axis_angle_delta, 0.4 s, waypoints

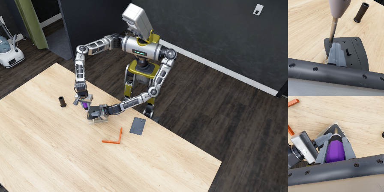R 567 -221 970, 0 1 -100, 18 -98 -1, 32. L 543 -192 857, 23 -84 -50, -97 -26 0, 0. Base. Camera 1326 433 2222, -62 -19 -76, -35 94 5

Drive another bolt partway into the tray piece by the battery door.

right position: 0.0 0.1 -0.2; rotation: -0.72 -0.48 0.49 0.1; gripper: 0.0
left position: 0.0 0.0 0.0; gripper: 0.1
base: 0.0 0.0 0.0
